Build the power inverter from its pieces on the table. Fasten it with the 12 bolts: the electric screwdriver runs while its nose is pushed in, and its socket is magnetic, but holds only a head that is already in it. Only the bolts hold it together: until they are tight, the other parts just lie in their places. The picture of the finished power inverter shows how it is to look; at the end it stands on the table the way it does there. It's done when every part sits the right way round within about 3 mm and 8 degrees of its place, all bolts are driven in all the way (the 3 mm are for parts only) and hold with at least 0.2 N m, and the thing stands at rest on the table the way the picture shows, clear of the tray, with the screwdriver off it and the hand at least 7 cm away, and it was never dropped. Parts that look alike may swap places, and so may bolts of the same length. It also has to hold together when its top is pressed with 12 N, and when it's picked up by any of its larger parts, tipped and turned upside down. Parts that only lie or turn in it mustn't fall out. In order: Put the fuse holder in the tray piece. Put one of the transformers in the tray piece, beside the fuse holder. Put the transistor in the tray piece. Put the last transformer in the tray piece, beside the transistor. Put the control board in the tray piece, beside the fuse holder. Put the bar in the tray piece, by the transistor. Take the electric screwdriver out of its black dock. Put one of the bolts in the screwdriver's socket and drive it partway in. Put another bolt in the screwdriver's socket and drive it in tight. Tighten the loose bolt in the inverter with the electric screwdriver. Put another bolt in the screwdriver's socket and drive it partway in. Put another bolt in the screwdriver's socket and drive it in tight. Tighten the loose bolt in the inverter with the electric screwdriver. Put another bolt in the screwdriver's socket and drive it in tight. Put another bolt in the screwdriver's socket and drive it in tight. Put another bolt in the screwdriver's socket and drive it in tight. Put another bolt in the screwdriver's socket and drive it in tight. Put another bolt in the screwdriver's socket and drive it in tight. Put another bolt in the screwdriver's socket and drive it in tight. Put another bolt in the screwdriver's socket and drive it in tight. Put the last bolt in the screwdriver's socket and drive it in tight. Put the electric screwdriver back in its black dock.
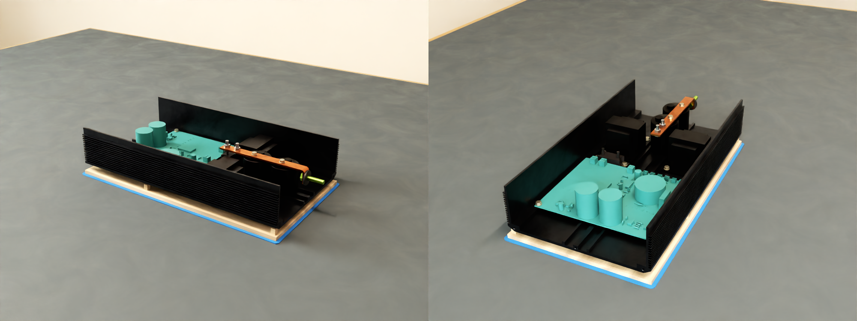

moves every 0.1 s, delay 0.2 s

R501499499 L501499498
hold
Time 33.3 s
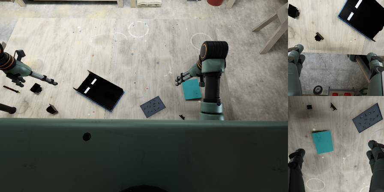C569 R561662335500600501400500500126t500425646i512574647m488574647e561629259 L380646324500600499600500500126t500575645i512426647m488426647e365574247

hold
L501498499
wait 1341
R501500499t500501500i500499500m500499500
R501504496500498500500t500510500i500490500m500490500
R501510492500495500500t500512500i500488500m500488500
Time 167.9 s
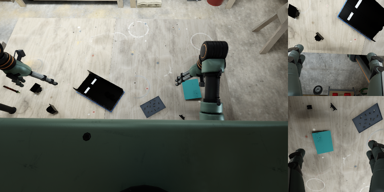C569 R561662335500600501400500500126t500425646i512574647m488574647e561629259 L380646324500600499600500500126t500575645i512426647m488426647e365574247

R500521486500491500500t500511499i500489499m500489499
R500531481501487500500t500508499i500490499m500490499
R500539475501484501500t500506500i500489500m500489500
R500541472500482501500t500506500i500488500m500488500
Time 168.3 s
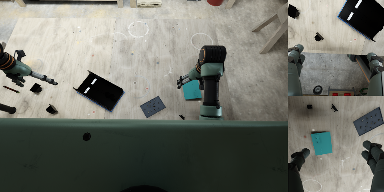C569 R561669330501600500400501490105t500438646i512560647m488560647e561630251 L380646324500600499600500500126t500575645i512426647m488426647e365574247

R500543471500481500500t500506500i500488499m500488499
R500544471501481500500t500507500i500488494m500488494
R501543471501481500500t500508500i500487489m500487489
R501541472500481500500t500509499i500487486m500487486
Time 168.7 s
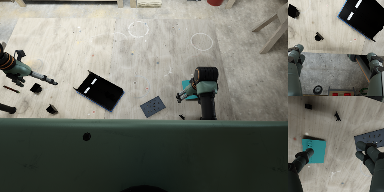C569 R561688319500600501407500464083t500446646i512546646m488546646e560631238 L380646324500600499600500500126t500575645i512426647m488426647e365574247

R501538474500483500500t500509496i500489490m500489490
R501535476500485500500t500509492i500490495m500490495
R501526481501489500500t500510488i500491498m500491498
R501515488501493500500t500512488i500494499m500494499
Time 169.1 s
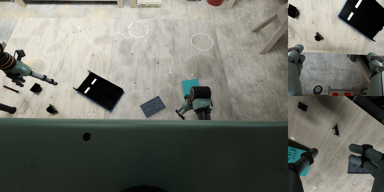C569 R561706307500600500420500440055t500457643i512529632m488529632e561629229 L380646324500600499600500500126t500575645i512426647m488426647e366575247

R501507494500496500500t500510492i500496500m500496500
Rt500507496i500498500m500498500
Rt500505499
Rt500505500
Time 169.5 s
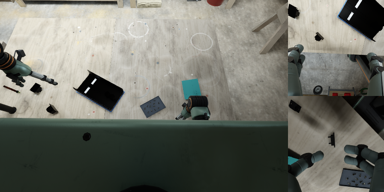C569 R561712303500600500427500432034t500471630i512522631m488522631e561629228 L380646324500600499600500500126t500575645i512426647m488426647e366575247

Rt500505500
Rt500506499i500497499m500497499
Rt500507497i500495498m500495498
Rt500507497i500494498m500494498
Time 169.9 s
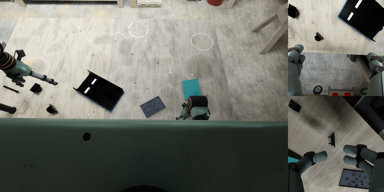C569 R561712303500600500426500432027t500477629i512521631m488521631e561629228 L380646324500600499600500500126t500575645i512426647m488426647e366575247

Rt500498501i500502501m500502501
hold
hold
hold
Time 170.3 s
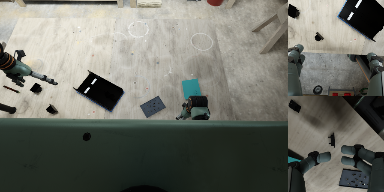C569 R561712303500600500426500432020t500481628i512518630m488518630e561629228 L380646324500600499600500500126t500575645i512426647m488426647e366575247

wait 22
R501500499
R501503499
R502508499501500501500
R502515499
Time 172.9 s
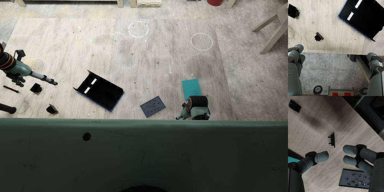C569 R561712303500600500426500432026t500478629i512521631m488521631e561629228 L380646324500600499600500500126t500575645i512426647m488426647e366575247

R502521499
R502523499500500501500
R502523498
R502519498501500501500
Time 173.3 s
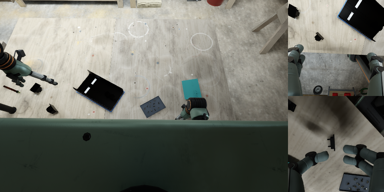C569 R561720303499600501426500432026t500478629i512521631m488521631e562630231 L380646324500600499600500500126t500575645i512426647m488426647e366575247

R501515498
R501509499
R500505499
R500502499
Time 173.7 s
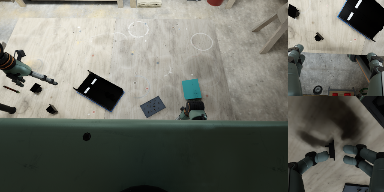C569 R561728303498600501426499432026t500478629i512521631m488521631e562630233 L380646324500600499600500500126t500575645i512426647m488426647e365575247

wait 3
R501500499
hold
hold
R500498499
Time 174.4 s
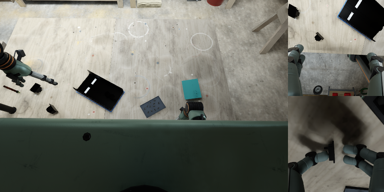C569 R561729303498600502426499432026t500478629i512521631m488521631e562630234 L380646324500600499600500500126t500575645i512426647m488426647e365575247

R499497498
R498497496
R497498496
R497498496
R497498496
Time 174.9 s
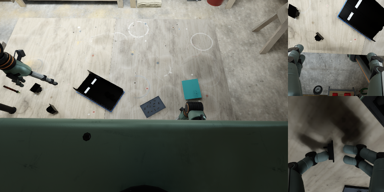C569 R561728302498600502426499432026t500478629i512521631m488521631e561630232 L380646324500600499600500500126t500575645i512426647m488426647e366575247

R498498496
R498499497
R499497498
R500493499
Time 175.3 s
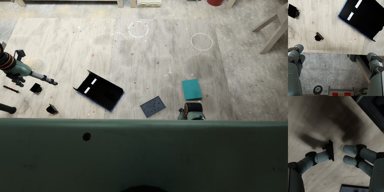C569 R559727301498600502426499432026t500478629i512521631m488521631e560630231 L380646324500600499600500500126t500575645i512426647m488426647e366575247

R504491501500499499500
R507491504499498498500
R506494504
hold
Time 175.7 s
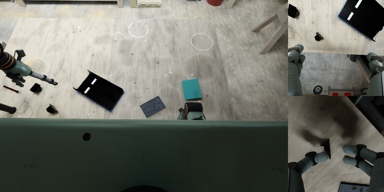C569 R560724301499600501427500432026t500478629i512521631m488521631e561630230 L380646324500600499600500500126t500575645i512426647m488426647e366575247

hold
R500499499
hold
hold
hold
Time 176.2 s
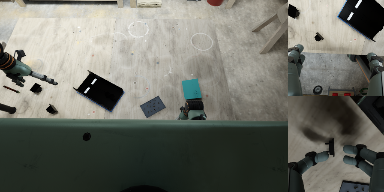C569 R560723302500600501428500431026t500478629i512521631m488521631e561630231 L380646324500600499600500500126t500575645i512426647m488426647e366575247

hold
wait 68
R501502499
R502505499
R502508500500501501500
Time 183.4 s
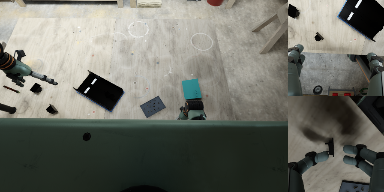C569 R560724302500600501428500431026t500478629i512521631m488521631e561630231 L380646324500600499600500500126t500575645i512426647m488426647e366575247

R503510501
R503509500
R502505499501501500500
R501502499
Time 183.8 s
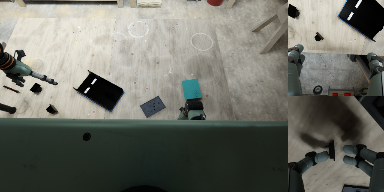C569 R561728302499600500427499432026t500478629i512521631m488521631e561630233 L380646324500600499600500500126t500575645i512426647m488426647e366575247

hold
hold
hold
hold
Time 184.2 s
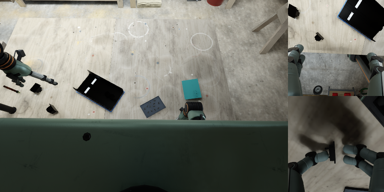C569 R561728302499600501426500432026t500478629i512521631m488521631e562630233 L380646324500600499600500500126t500575645i512426647m488426647e366575247

hold
R499498498
R498497496
R497497496
R497498496
R497498496
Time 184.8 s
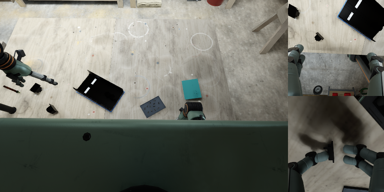C569 R560728301499600501426500432026t500478629i512521631m488521631e561630232 L380646324500600499600500500126t500575645i512426647m488426647e366575247

R498499496
R498499496
R498498497
R499495498
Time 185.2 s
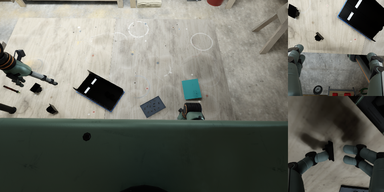C569 R559727300499600501426500432026t500478629i512521631m488521631e560630231 L380646324500600499600500500126t500575645i512426647m488426647e366575247

R501492499
R504491502500499500500
R506492504499498499500
R505496503
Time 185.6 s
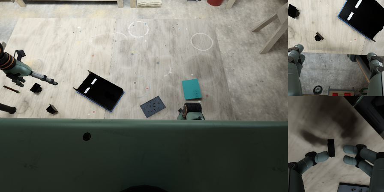C569 R559724300499600501427500432026t500478629i512521631m488521631e560629229 L380646324500600499600500500126t500575645i512426647m488426647e366575247

R503499501500500500500
hold
hold
hold
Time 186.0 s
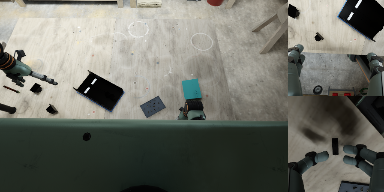C569 R560724301500600500427500431026t500478629i512521631m488521631e560630230 L380646324500600499600500500126t500575645i512426647m488426647e366575247

hold
hold
hold
hold
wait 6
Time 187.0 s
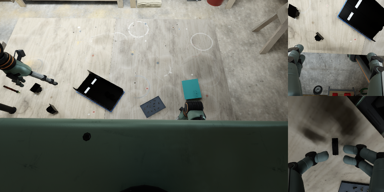C569 R560724301500600501427500431026t500478629i512521631m488521631e560630230 L380646324500600499600500500126t500575645i512426647m488426647e366575247

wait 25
R501500499
R501502499
R501505500
R500507500
R500509499500501501500
R501509498
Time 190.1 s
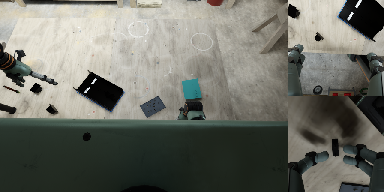C569 R560726302500600501427500431026t500478629i512521631m488521631e560630231 L380646324500600499600500500126t500575645i512426647m488426647e366575247

R502506499
R501504499
hold
hold
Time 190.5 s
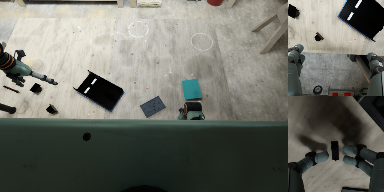C569 R560729301499600500427499432026t500478629i512521631m488521631e561630233 L380646324500600499600500500126t500575645i512426647m488426647e365575247

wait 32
R501501500
R500503500
hold
hold
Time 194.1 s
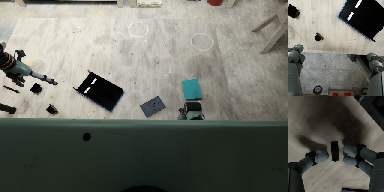C569 R560729301499600501427499432026t500478629i512521631m488521631e561630234 L380646324500600499600500500126t500575645i512426647m488426647e366575247

R501500498
hold
hold
hold
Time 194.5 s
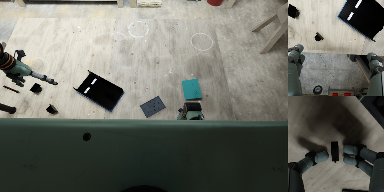C569 R560730301499600501427499432026t500478629i512521631m488521631e560630233 L380646324500600499600500500126t500575645i512426647m488426647e366575247

hold
R501499499
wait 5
R500500499
R500502499
R501503499
R501504499
R501499499
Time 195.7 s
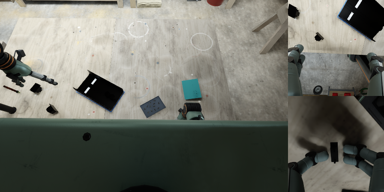C569 R560731301499600500427499432026t500478629i512521631m488521631e560630234 L380646324500600499600500500126t500575645i512426647m488426647e366575247

R501499499
hold
hold
hold
